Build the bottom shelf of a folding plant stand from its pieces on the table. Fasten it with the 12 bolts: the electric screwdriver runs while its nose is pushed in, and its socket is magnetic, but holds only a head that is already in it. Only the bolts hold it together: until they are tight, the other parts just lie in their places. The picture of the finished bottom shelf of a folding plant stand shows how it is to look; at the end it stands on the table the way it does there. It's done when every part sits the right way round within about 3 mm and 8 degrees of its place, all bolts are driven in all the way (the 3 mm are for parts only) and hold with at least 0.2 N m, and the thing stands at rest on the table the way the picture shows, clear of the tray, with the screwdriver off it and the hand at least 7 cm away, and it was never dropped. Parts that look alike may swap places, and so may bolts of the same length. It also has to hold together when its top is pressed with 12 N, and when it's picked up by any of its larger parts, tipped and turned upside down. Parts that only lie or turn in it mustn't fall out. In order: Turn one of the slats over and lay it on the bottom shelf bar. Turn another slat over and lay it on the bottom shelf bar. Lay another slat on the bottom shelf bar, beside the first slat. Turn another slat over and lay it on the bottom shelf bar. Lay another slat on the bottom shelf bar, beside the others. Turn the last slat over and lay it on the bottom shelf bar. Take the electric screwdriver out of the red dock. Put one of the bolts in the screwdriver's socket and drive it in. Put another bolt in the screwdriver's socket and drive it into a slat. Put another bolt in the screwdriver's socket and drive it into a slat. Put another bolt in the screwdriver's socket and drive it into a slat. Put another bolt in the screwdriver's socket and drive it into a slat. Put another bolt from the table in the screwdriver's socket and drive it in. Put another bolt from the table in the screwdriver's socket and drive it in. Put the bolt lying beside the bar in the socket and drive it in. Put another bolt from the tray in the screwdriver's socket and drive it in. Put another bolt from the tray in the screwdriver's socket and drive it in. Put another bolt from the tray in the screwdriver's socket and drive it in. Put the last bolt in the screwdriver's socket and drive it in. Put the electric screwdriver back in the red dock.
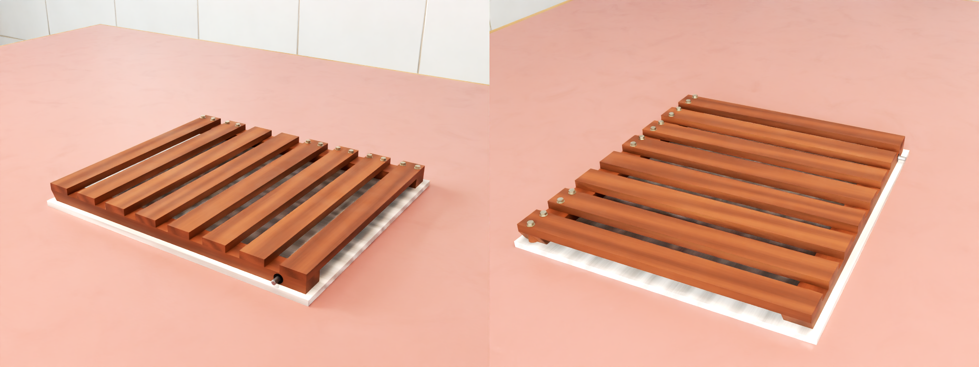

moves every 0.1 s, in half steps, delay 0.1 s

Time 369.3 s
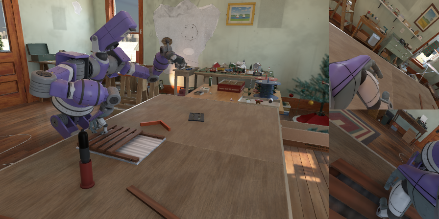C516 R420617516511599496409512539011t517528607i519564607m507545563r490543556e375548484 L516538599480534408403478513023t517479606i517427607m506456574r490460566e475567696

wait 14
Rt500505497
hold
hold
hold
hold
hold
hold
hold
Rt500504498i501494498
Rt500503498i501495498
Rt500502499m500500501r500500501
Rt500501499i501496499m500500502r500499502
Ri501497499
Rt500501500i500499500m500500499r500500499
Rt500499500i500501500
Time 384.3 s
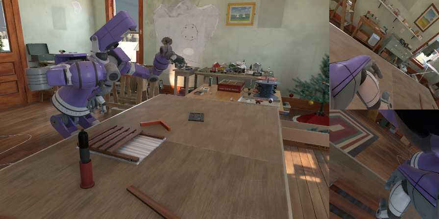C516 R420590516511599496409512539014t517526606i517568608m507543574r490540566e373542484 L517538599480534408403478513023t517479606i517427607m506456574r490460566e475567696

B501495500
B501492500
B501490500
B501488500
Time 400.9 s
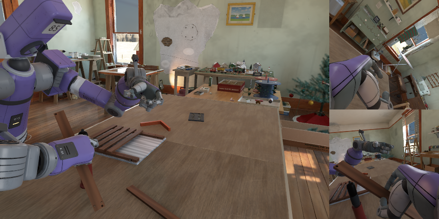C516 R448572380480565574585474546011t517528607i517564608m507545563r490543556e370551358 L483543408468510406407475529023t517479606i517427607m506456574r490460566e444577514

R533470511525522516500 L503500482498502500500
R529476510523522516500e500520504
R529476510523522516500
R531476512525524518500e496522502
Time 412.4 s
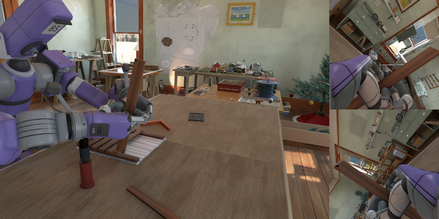C516 R480544393532491594592525471023t516520607i517573608m507543572r490540565e368559358 L477548390469506405407475528011t517472607i517436608m506455563r490457555e443578502

R492504477
R488504469
R487504461
R485506459498500502500 L500500504
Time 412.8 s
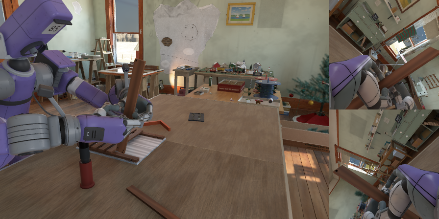C516 R478544389532492594592525471023t516520607i517573608m507544574r490540566e367560358 L477548390469506405407475528011t517472607i517436608m506455563r490457555e443578502

R481510460494502502500e483492491 L499506514504502498500
R479514464490502501500 L498514528512504495500
R476518472484502501500 L494522552521506492500
R477520482480502502500 L492528574525508488500
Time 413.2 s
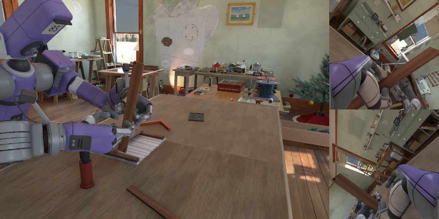C516 R474547380533497594592524468023t516520607i517573608m507544574r490540566e363559356 L477550395468513406407476529011t517472607i517436608m506455563r490457555e443577505

R480520496478502502500 L494536584529510486500
R484518505478502502500 L495540588533510487500
R485520507478502502500 L493540586533510487500e506476579
R487520507478504502500 L491540586533510487500
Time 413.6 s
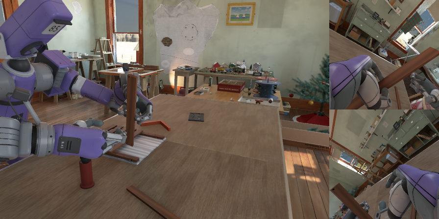C516 R470552379535513593591520463023t516520607i517573608m507544574r490540566e358557354 L475559413465536414407479529011t517472607i517436608m506455563r490457555e445576520

R487520507478504504500 L491540586533512485500
R487518507480502502500 L493540586533512487500
R486518505480502502500 L494540584533510487500
R485518507478502502500 L491542586533510487500
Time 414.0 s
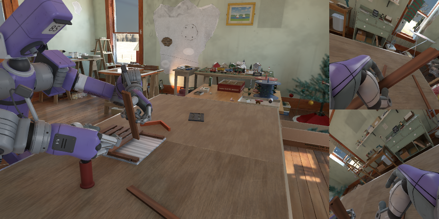C516 R467556380536526589590516459023t516520607i517573608m507544574r490540566e354555353 L474567429464556426407481531011t517472607i517436608m506455563r490457555e445571536

R485516507478502502500 L491542586533510487500
R485518509478502502500 L493542586533510487500
R485520507478504502500 L496540582533510487500
R485520507478504504500 L494542582533510487500
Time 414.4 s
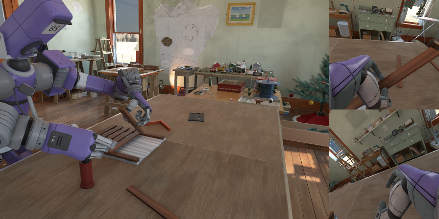C516 R464561381538543582588510454023t516520607i517573608m507544574r490540566e350552352 L472578450467578446407484533011t517472607i517436608m506455563r490457555e441568549

R485518507478502504500 L492542582533510487500
R485518507480502502500e486484497 L490542579531510486500
R487520507482502503500 L490542581533510487500
R489516507484502503500 L490544581533510487500
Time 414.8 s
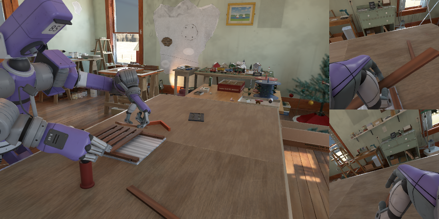C516 R461566382539556573587504451023t516520607i517573608m507544574r490540566e347549351 L471588469473591469408485536011t517472607i517436608m506455563r490457555e437564559

R492512505488502501500 L490544581533510487500
R496506502492500501500 L492544580533510487500
L492542574529510486500
R500500500500500500500 L493542562525508490500
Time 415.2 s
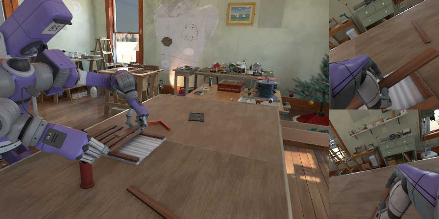C516 R459568383538562568587501450023t516520607i517573608m507544574r490540566e345548351 L469598487482598493409486539011t517472607i517436608m506455563r490457555e430561569

L493544544519504493500
L496542526512502495500
L499536512e493498508
L500528504
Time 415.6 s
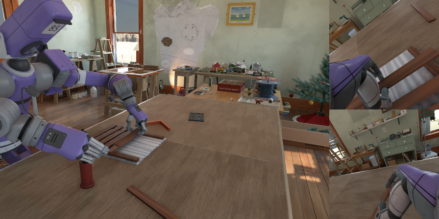C516 R459568383539562568587501450023t516520607i517573608m507544574r490540566e345548351 L468607496487599506410485541011t517472607i517436608m506455563r490457555e426560574

L500514502
hold
L500500500
hold
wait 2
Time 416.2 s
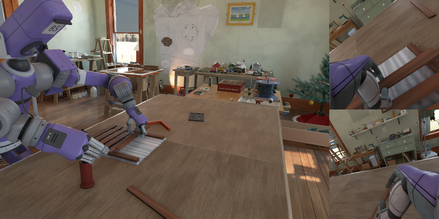C516 R459568383539562568587501450023t516520607i517573608m507544574r490540566e345548351 L468610496487599506410485540011t517472607i517436608m506455563r490457555e425560575

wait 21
L500502500
L500508500
L498516502498502498500t500495497
L498520502496502498500
L498520502496502498500
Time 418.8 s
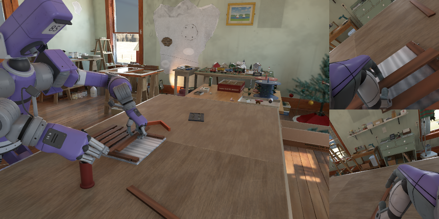C516 R459568383539562568587501450023t516520607i517573608m507544574r490540566e345548351 L468611496487599505410486541011t517472607i517436608m506455563r490457555e425560575

L500520500
L500516500496500498500
L500510500
hold
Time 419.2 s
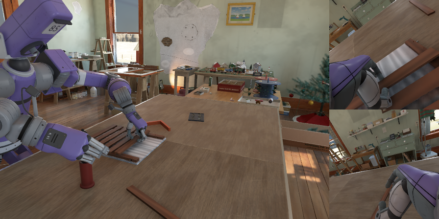C516 R459568383539562568587501450023t516520607i517573608m507544574r490540566e345548351 L468615497489599503410488542011t517472606i517436608m506455563r490457555e423560576

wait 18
L500502502
hold
L500504502t499495497
L500504500
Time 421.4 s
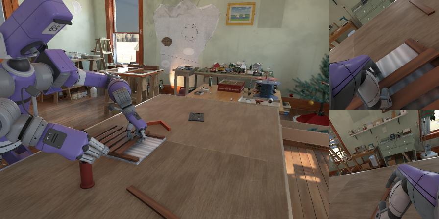C516 R459568383539562568587501450023t516520607i517573608m507544574r490540566e345548351 L468616497489599502410489542011t517472606i517436608m506455563r490457555e423560576

L500504500
hold
L500502500
hold
hold
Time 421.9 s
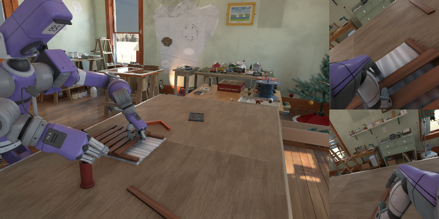C516 R459568383539562568587501450023t516520607i517573608m507544574r490540566e345548351 L468617497489599502410489542011t517472606i517436608m506455563r490457555e423561576

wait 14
Lt500495497
hold
hold
hold
hold
hold
hold
hold
L500502500500498502500
hold
Lt501494498
hold
hold
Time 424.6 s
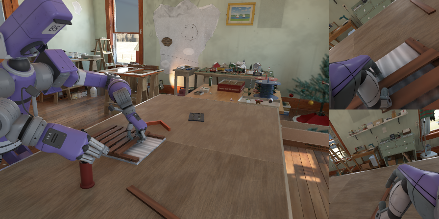C516 R459568383539562568587501450023t516520607i517573608m507544574r490540566e345548351 L468617497488599502410488541011t517471607i518436608m506455563r490457555e423561576

Lt501494497
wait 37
Li501508497
hold
hold
hold
hold
hold
hold
L500502500500498500500
L500500498
Lt501494496
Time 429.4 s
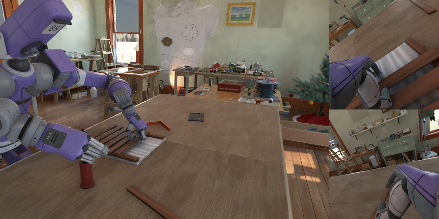C516 R459568383539562568587501450023t516520607i517573608m507544574r490540566e345548351 L468617497488599502409488541011t517472607i518436608m506455563r490457555e423561576

hold
hold
hold
hold
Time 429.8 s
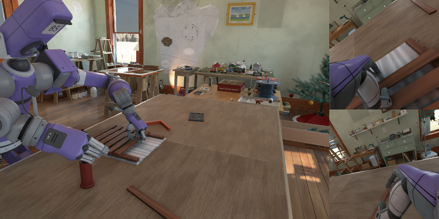C516 R459568383539562568587501450023t516520607i517573608m507544574r490540566e345548351 L468617497488599502409488541011t517471607i517436609m506455563r490457555e423561576

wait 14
Lt500495497i501507498
Lt501496497i501505498
Lt501497498i501505499m500500501r500500501
Lt501498498i501504498m500500502r500501502
Lt500499499i500503499
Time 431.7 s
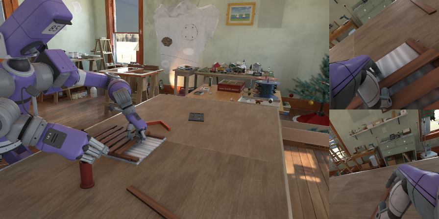C516 R459568383539562568587501450023t516520607i517573608m507544574r490540566e345548351 L468617497488599502409488540011t517471607i518436609m506455563r490457556e423561576

Lt500499500i500501500m500500499r500500499
Lt500501500i500499500
L500500500t500502500i500498500
Lt500503500i500497500
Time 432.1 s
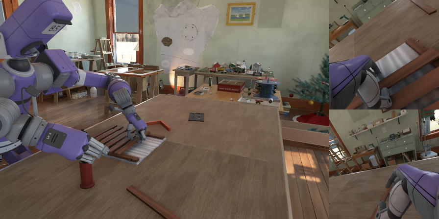C516 R459568383539562568587501450023t516520607i517573608m507544574r490540566e345548351 L468617497488599502409488540011t517472607i518436609m506455563r490457556e423561576

Li499496500m500500501r500500501
Lt500501500i500498499m500501506r500501505
hold
Lr500502504
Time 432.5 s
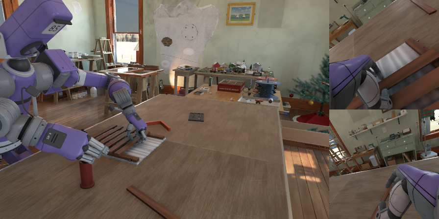C516 R459568383539562568587501450023t516520607i517573608m507544574r490540566e345548351 L468617497488599502409488540015t517474607i517432608m506456566r490458558e423561576

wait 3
Lm500500503r500500502
Lm500500504r500500504
Lm500500504
hold
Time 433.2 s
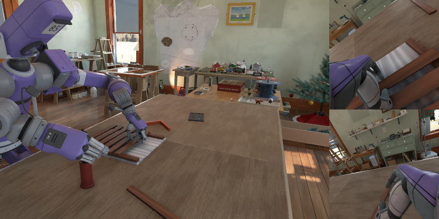C516 R459568383539562568587501450023t516520607i517573608m507544574r490540566e345548351 L468617497488599502409488540015t517474607i517432608m506456570r490459562e423561576

hold
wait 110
L500498500
L502498500
L502496498m500500501
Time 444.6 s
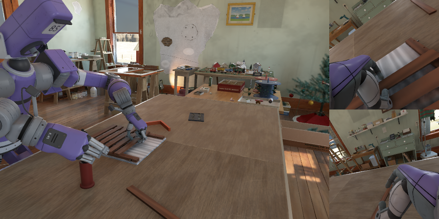C516 R459568383539562568587501450023t516520607i517573608m507544574r490540566e345548351 L468617497488599502409488540015t517474607i517432608m506456573r490459565e423561576

L500496498r500501501
L500494500
L500492502
L500490500
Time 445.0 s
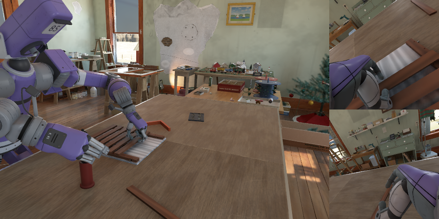C516 R459568383539562568587501450023t516520607i517573608m507544574r490540566e345548351 L468615497488599502409488540015t517474607i517432608m506456574r490460566e423561576

L500486498
L500482498
L500474500
L500456500
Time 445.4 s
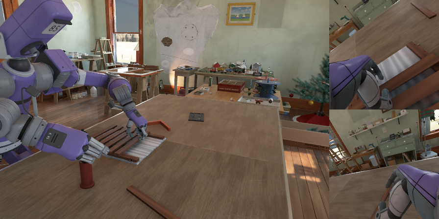C516 R459568383539562568587501450023t516520607i517573608m507544574r490540566e345548351 L468612496488599502409488540015t517474607i517432608m506456574r490460566e423560576

L500440500
L498446500
L498464500
L498484500
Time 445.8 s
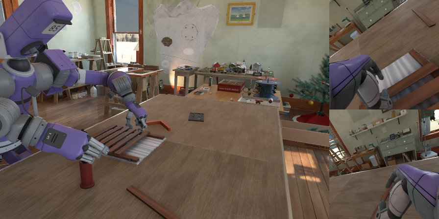C516 R459568383539562569587501450023t516520607i517573608m507544574r490540566e345548351 L468602496488599502409489540015t517474607i517432608m506456574r490460566e424557576

hold
L500500500
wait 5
B500500501
B501501509
B502503523
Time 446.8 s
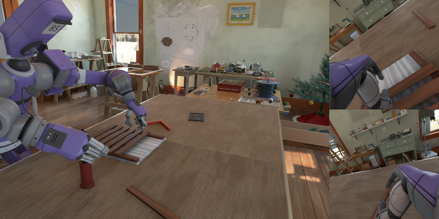C516 R459568383538562569587501450023t516520607i517573608m507544574r490540566e345548351 L467600496488599502409488540015t517474607i517432608m506456574r490460566e424557576

B504504538
B505505551
B506507562
B507508568
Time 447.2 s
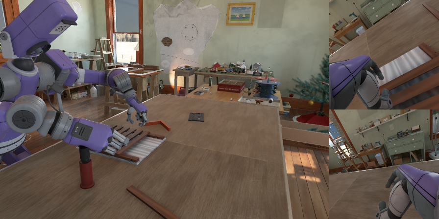C516 R471568397531562572591501460023t516520607i517573608m507544574r490540566e361548353 L467600511488599501406488531015t517474607i517432608m506456574r490460566e416557586

B507508572
B507508573
B506508570
B506507561
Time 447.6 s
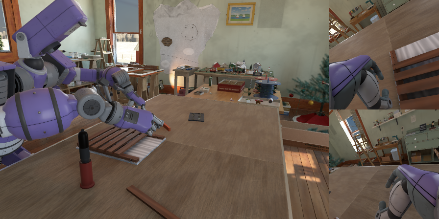C516 R489568430515562577598501480023t516520607i517573608m507544574r490540566e391548364 L462600540488599498401488510015t517474607i517432608m506456574r490460566e396557602

B505506552
B504504539
B502502524
B501501509
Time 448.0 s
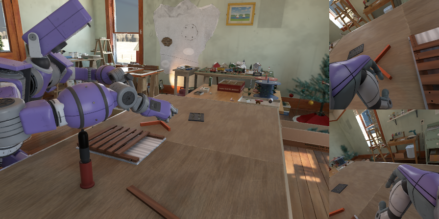C516 R498568456503562578600501495023t516520607i517573608m507544574r490540566e412548375 L454600561489599496401488495015t517474607i517432608m506456574r490460566e379557612

hold
hold
hold
hold
